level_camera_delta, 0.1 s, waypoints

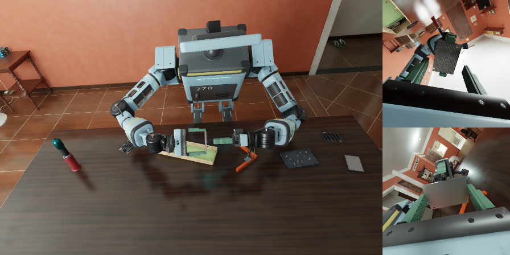R -3 687 622, 100 2 -2, -2 72 -69, 85. L 50 688 622, -100 0 1, -1 -71 -71, 72. Base. Camera 887, -6 69 72, 100 8 0

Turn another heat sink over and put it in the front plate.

R508498498498500498487 L499500500500500500500 B500500500
